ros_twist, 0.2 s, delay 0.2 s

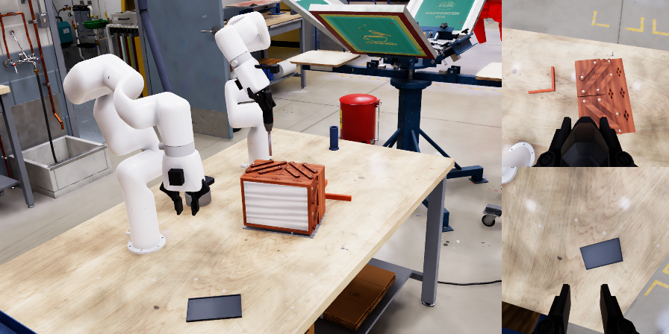R 399 -450 290, 0 0 -100, 91 41 0, 34. L 298 72 413, 50 9 -86, 17 -99 -1, 32. Camera 1299 -1315 907, -57 73 -39, 80 59 -7

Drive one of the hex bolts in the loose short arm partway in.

right_twist: {linear: {x: 0.000, y: 0.000, z: 0.000}, angular: {x: 0.00, y: 0.00, z: 0.00}}
right_gripper: {position: 0.034}
left_twist: {linear: {x: 0.000, y: -0.001, z: -0.013}, angular: {x: 0.00, y: 0.00, z: 0.00}}
left_gripper: {position: 0.000}
